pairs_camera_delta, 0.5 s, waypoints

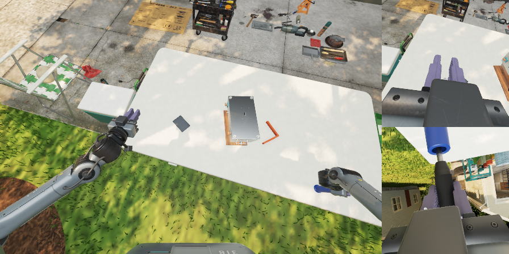R 801 328 755, 81 42 41, 29 -89 35, 30. L -247 -63 639, 16 -68 72, 98 17 -6, 18. Base. Head 0 69. Camera 1759, 0 -36 -93

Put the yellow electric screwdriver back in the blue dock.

R: position x=+0 y=+10 z=+28 rotation rx=+0.1 ry=+0.0 rz=-0.2 grip=-30 | L: position x=+0 y=+0 z=+0 rotation rx=+0.0 ry=+0.1 rz=+0.0 | head pan=-0.1 tilt=+0.0
